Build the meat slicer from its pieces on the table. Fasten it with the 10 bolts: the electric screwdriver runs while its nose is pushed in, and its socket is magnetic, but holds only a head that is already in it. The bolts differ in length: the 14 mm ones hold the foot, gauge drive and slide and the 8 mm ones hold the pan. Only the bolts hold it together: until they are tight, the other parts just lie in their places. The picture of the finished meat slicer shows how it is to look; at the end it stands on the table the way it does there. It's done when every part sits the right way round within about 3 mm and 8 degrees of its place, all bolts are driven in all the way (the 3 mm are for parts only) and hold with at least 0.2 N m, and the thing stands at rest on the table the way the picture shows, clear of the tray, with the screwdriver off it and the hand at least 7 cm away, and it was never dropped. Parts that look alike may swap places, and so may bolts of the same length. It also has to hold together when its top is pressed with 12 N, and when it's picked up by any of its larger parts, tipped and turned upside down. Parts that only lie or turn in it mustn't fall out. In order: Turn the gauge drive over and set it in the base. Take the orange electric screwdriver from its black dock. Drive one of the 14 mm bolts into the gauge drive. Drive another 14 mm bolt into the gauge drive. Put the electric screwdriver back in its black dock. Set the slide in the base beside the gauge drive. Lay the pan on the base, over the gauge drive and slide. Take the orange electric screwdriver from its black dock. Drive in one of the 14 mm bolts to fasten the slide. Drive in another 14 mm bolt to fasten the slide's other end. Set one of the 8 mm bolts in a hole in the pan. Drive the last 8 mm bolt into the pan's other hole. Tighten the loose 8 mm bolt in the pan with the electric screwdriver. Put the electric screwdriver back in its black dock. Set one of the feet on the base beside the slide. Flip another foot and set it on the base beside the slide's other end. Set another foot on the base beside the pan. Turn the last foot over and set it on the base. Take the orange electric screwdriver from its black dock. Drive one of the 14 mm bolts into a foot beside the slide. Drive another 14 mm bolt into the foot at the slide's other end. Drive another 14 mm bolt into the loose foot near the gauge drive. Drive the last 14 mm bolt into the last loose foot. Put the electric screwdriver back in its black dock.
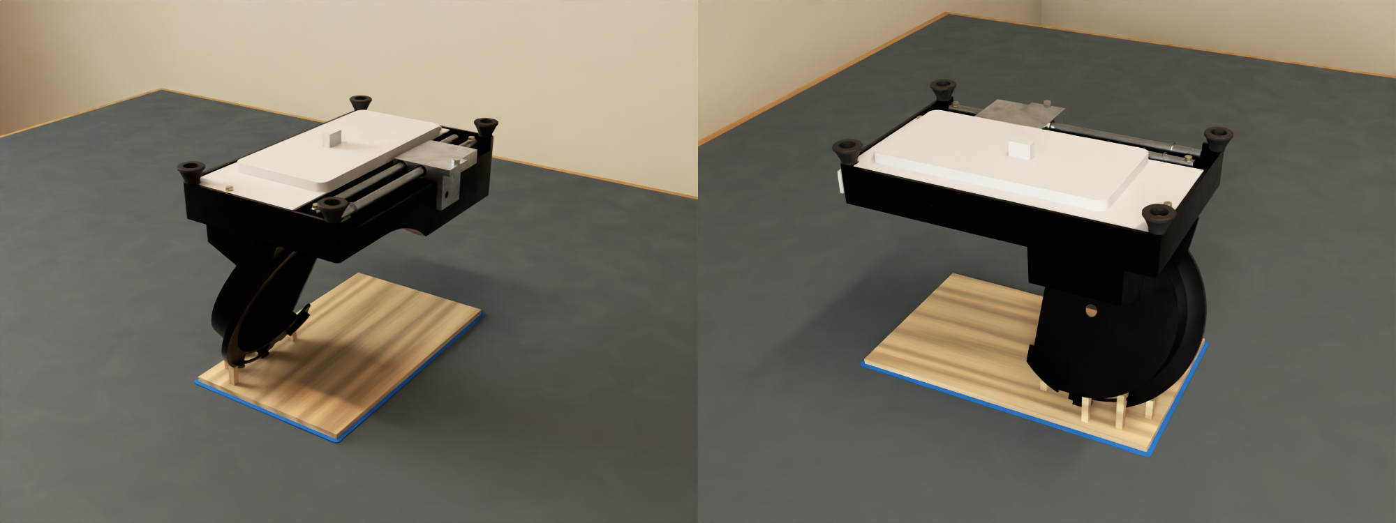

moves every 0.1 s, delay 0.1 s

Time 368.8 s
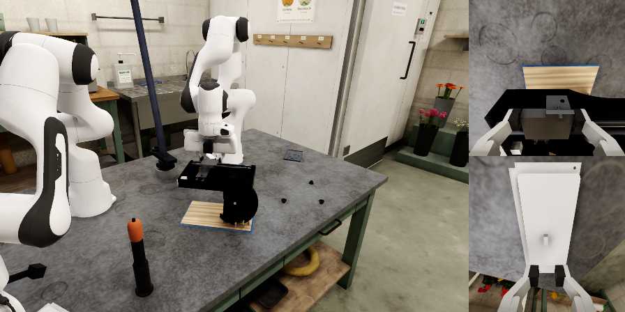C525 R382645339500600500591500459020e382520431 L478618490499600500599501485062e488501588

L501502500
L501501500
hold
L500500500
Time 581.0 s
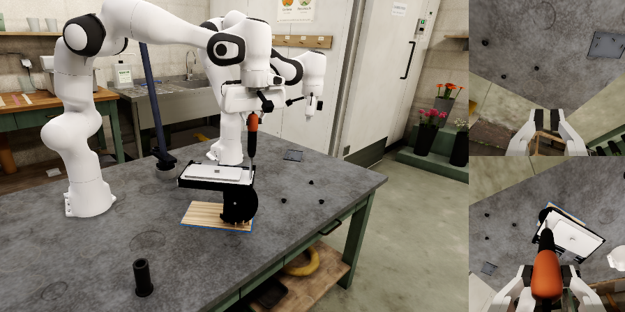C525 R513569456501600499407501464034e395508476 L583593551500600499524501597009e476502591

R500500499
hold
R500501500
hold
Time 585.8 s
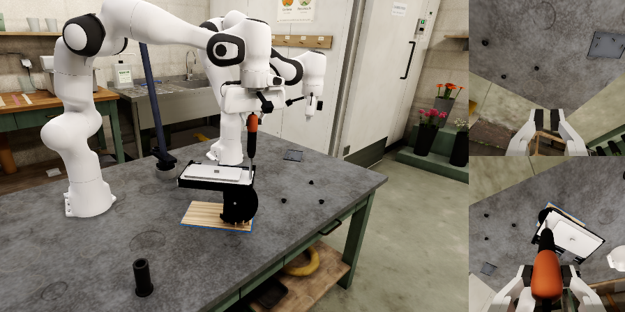C525 R513569456501600499407500464034e395508476 L583593551500600499524501597009e476502591

R499498500
R500497500
hold
R501498500
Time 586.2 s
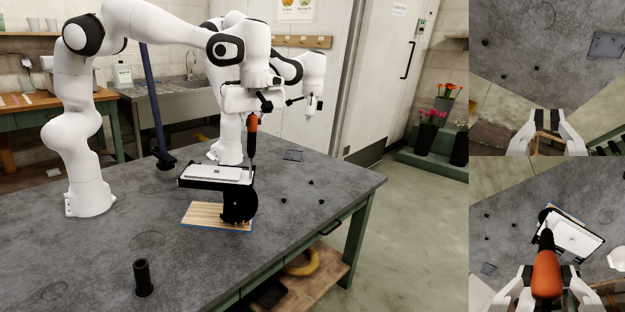C525 R513569456501600499407500464034e394508476 L583593551500600499524501597009e476502591

R501499500
R501500500
hold
R500501500
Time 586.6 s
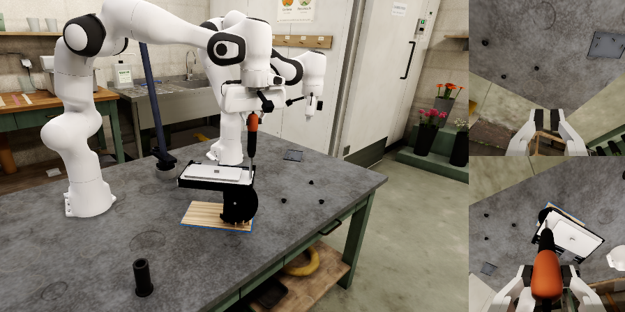C525 R514569456500600499407500464034e395508476 L583593551500600499524501597009e476502591

hold
hold
R500500500
hold
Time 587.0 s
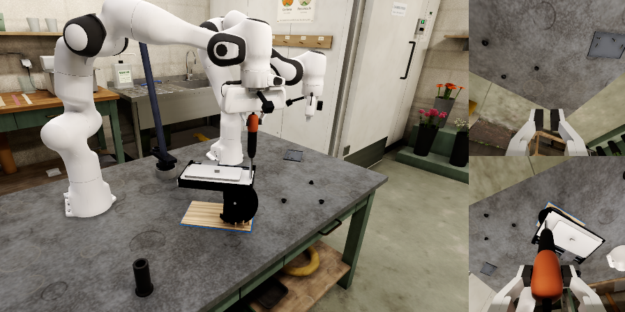C525 R513569456500600499407500464034e395508476 L583593551500600499524501597009e476502591

hold
hold
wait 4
R500499500
R500498500
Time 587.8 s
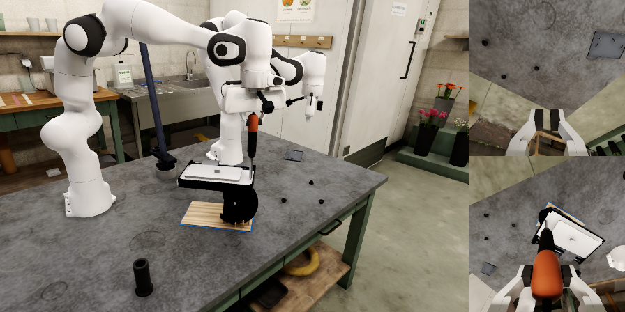C525 R513569456500600499407500464034e395508476 L583593551500600499524501597009e476502591

hold
hold
R499498501
R499499500
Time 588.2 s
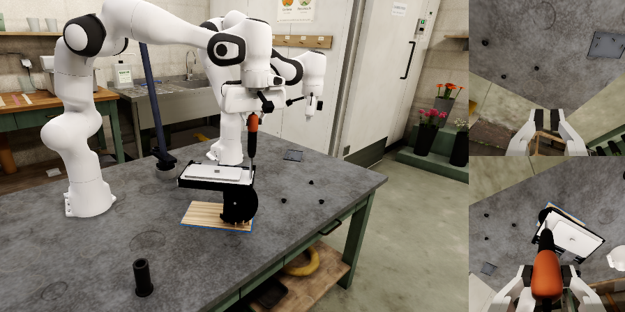C525 R513569456501600499407500464034e395508476 L583593551500600499524501597009e476502591

R499501501
hold
R500501501
R500501500
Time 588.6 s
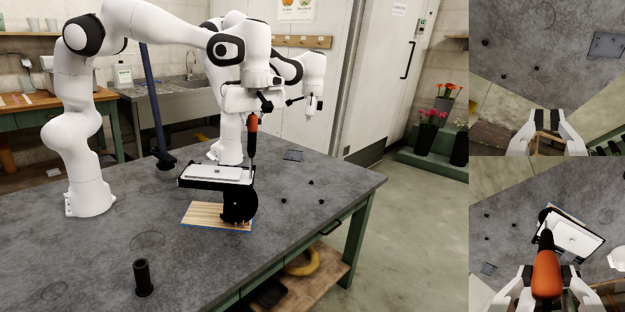C525 R513569456501600499407500464034e395508476 L583593551500600499524501597009e476502591

hold
hold
hold
hold
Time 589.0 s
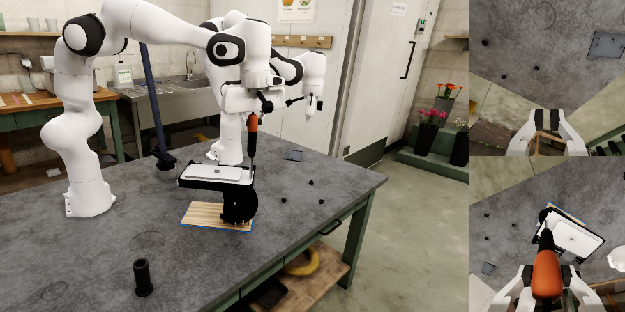C525 R513569456501600499407500464034e395508476 L583593551500600499524501597009e476502591

hold
hold
hold
R500500500
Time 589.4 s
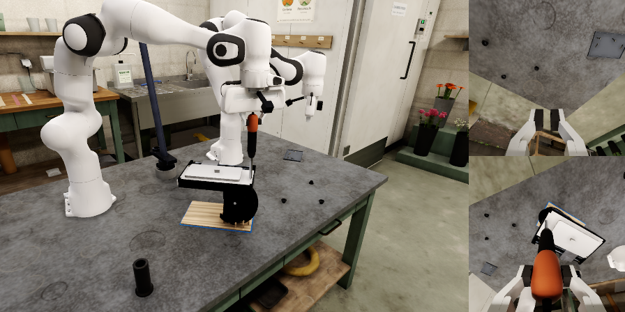C525 R513569456501600499407500464034e395508476 L583593551500600499524501597009e476502591

R500499500
R500498500
R500497499
hold
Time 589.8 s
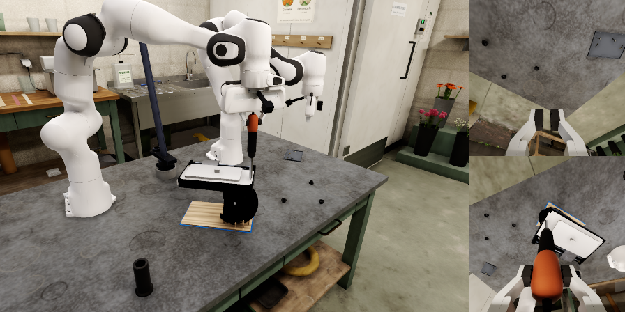C525 R513569456501600499407500464034e395508476 L583593551500600499524501597009e476502591

R500499499
hold
R500501500
hold
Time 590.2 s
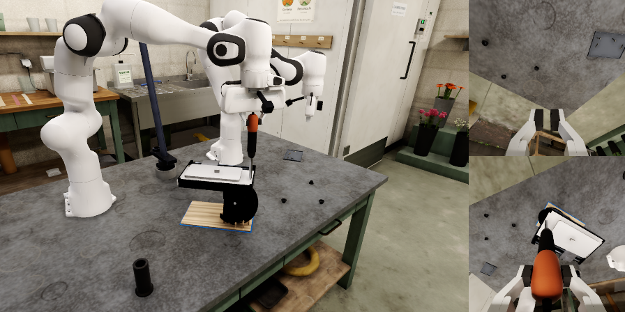C525 R513569456501600499407500464034e395508476 L583593551500600499524501597009e476502591

R501501500
hold
hold
hold
hold
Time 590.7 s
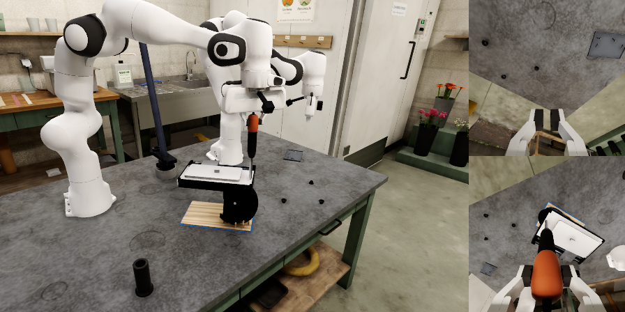C525 R514569456500600499407500464034e395509476 L583593551500600499524501597009e476502591

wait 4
R500500500
R500498500
R501497500e500500504
R501497501
hold
hold
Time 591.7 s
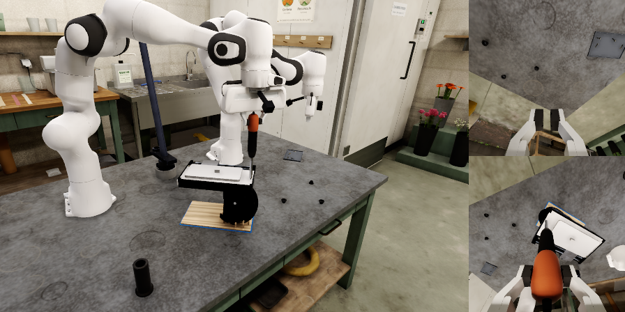C525 R514569456500600499407500464034e395509477 L583593551500600499524501597009e476502591

R501499500
R501500500
R500501500
R500500500
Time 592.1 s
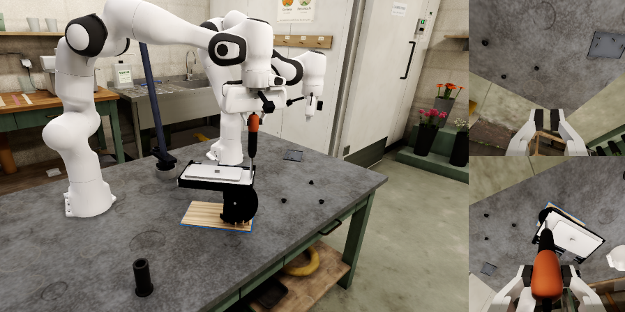C525 R514569456500600499407500464034e396509477 L583593551500600499524501597009e476502591

hold
hold
hold
hold
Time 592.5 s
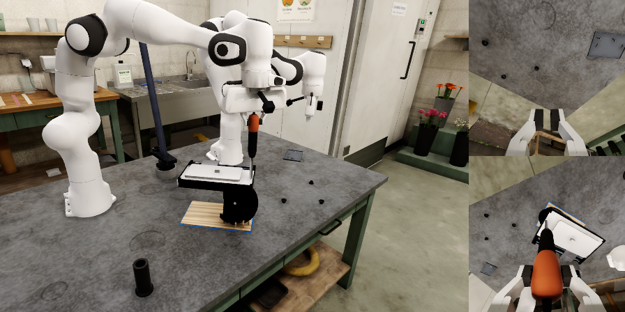C525 R514569456500600499407500464034e396509477 L583593551500600499524501597009e476502591

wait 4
R500499500
R500498501
R500497500
hold
R500497499
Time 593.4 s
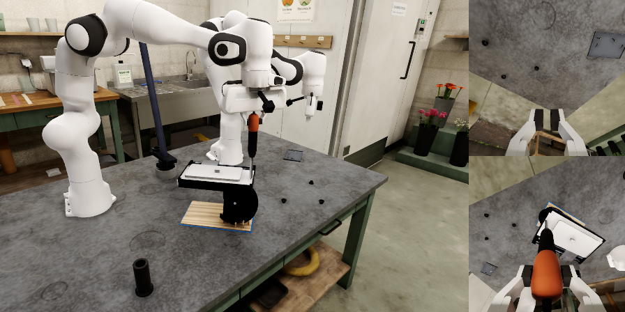C525 R514568456500600499407500464034e396509477 L583593551500600499524501597009e476502591

hold
R499500499
R499502499
hold
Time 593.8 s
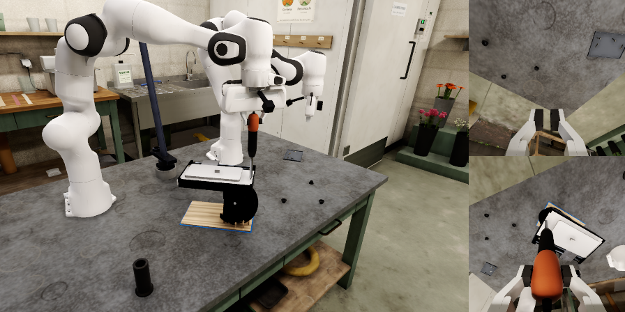C525 R514569456500600499407500464034e395509477 L583593551500600499524501597009e476502591

R500500501
R500500501
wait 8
R500498500
hold
R500497500
hold
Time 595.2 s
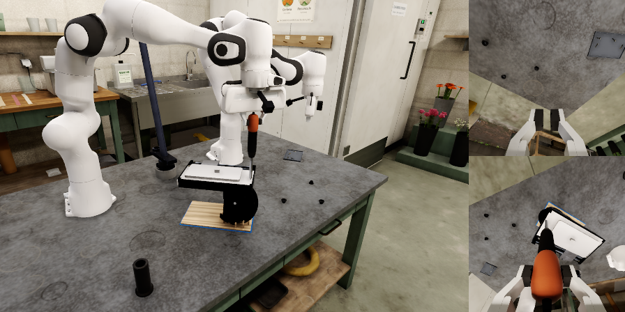C525 R514569456500600499407500464034e395509477 L583593551500600499524501597009e476502591

R500498501
R500500501
hold
R500502499
